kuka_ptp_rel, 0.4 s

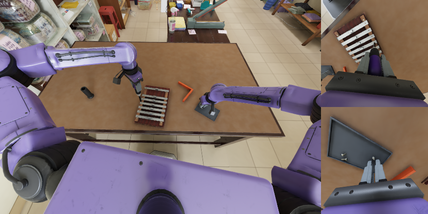R joints 106 36 41 98 -78 -47 56, 532 -203 27, 20 6 -98, -28 96 0, 10. L joints 118 53 59 112 -51 -90 44, 471 215 198, 1 -1 -100, 59 81 0, 31. Torso joints 742. Base. Camera 114 12 680, 47 9 -88, 19 -98 0

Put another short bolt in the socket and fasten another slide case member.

R: PTP_REL {A1 -0.75, A2 -0.29, A3 -0.34, A4 -0.29, A5 -1.46, A6 1.36, A7 -0.38}
L: GRIP(20.9)
